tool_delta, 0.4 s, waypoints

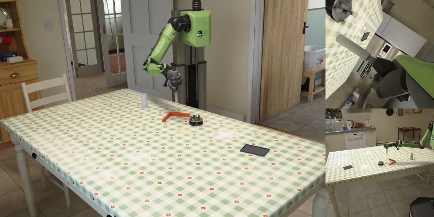R 23 453 1740, -39 9 -92, 92 5 -39, 0, tips 35 63 103, 20 36 69, 5 36 69, -9 32 64. Base. Camera 686, -2 32 95, 100 5 0

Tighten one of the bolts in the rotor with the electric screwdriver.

R498525487498497501500t499502499i500509487m500508489r500508487 B499500502
